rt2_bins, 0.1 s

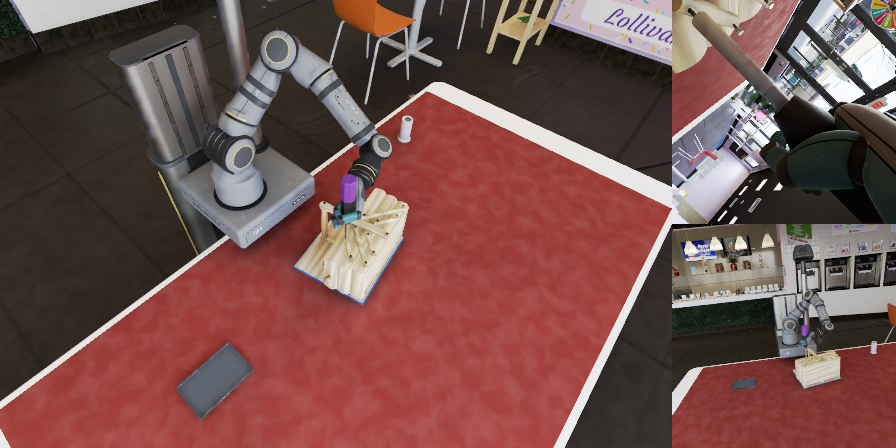R 388 8 263, -35 -93 -12, 94 -34 -9, 0, tips 31 55 86, 16 28 62, 5 28 61. Base. Camera 761 -390 946, -40 46 -79, 74 67 1

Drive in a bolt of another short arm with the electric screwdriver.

0 128 128 127 128 128 128 255 128 128 128 128 128 128 128 128 128 128 128 128
